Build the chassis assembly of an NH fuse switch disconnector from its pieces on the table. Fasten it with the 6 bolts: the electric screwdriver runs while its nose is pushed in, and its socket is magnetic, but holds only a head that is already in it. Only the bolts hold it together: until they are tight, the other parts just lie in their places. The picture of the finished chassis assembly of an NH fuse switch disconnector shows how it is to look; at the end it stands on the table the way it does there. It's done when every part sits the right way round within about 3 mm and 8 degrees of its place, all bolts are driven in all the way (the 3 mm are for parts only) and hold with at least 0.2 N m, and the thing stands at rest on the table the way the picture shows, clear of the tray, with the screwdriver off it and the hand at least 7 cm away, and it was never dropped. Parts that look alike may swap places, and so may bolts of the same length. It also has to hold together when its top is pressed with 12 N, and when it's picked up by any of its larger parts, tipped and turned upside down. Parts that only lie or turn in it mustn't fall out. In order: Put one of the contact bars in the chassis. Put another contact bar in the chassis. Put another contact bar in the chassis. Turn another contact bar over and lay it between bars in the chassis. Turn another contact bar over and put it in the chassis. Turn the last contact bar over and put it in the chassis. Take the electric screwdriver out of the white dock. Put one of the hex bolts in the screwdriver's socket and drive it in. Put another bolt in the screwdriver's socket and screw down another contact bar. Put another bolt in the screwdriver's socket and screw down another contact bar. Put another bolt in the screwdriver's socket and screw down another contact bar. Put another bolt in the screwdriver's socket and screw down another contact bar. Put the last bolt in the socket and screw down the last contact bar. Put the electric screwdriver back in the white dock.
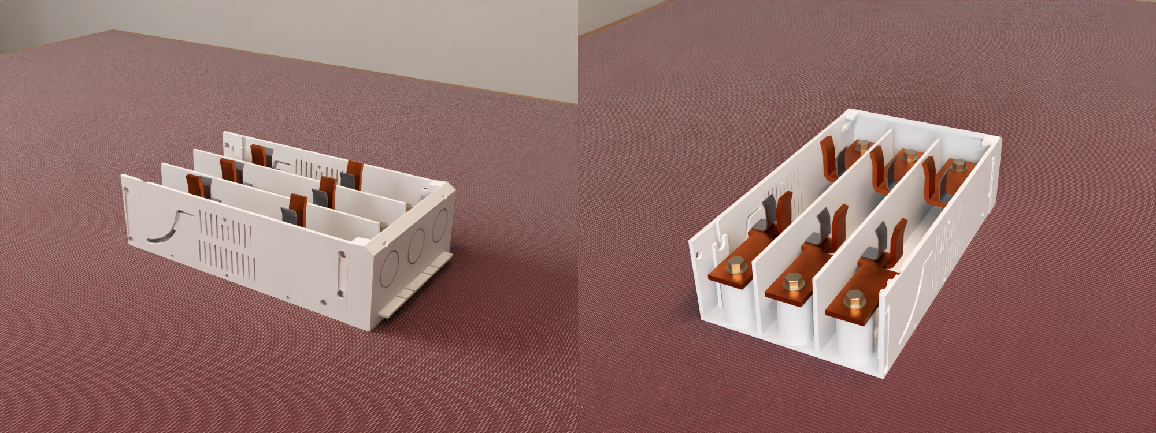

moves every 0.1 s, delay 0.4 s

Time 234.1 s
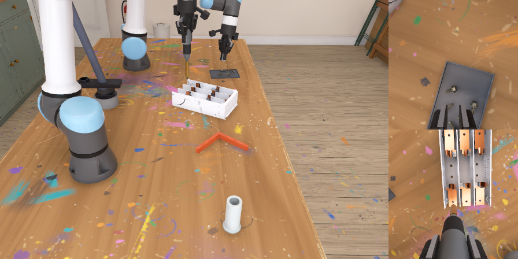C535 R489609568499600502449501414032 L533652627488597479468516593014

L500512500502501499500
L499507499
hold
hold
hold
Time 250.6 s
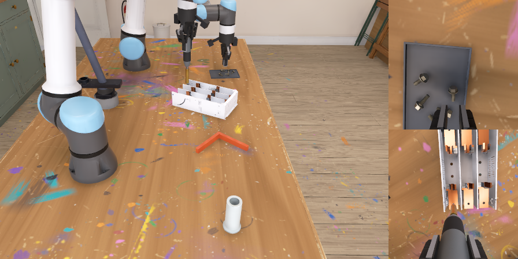C535 R489617568499600502449501414032 L536661633500600500484500599014

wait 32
R500500500
R500502500
R500503500
R500503500
R500503500
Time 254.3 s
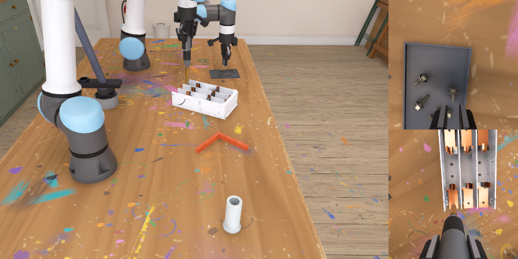C535 R489616568499600502449501414032 L536661633500600500484500599014

R500503500
hold
hold
hold
hold
hold
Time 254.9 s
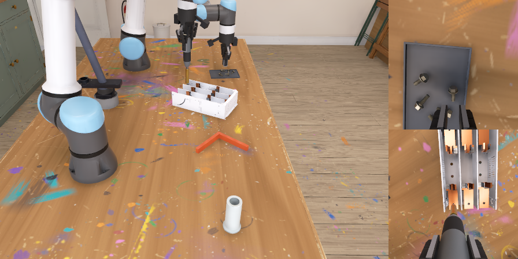C535 R489618569499600502449501414032 L536661633500600500484500599014

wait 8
R500501500
R500499500
R499497500
R499496500
R500496500
R501497500
hold
hold
hold
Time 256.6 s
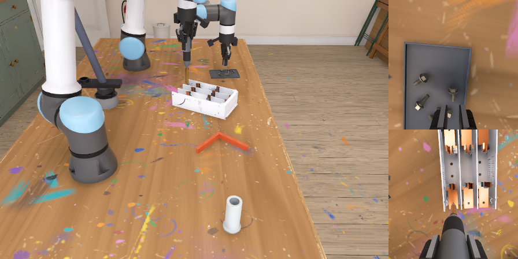C535 R488617569499600502449501414032 L536661633500600500484500599014

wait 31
R500500499
R500501499
R500502500
R500503500
R500503500
R500503500
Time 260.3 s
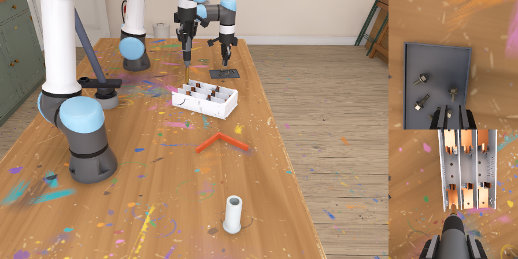C535 R489617568499600502449501414032 L536661633500600500484500599014

hold
hold
hold
hold
hold
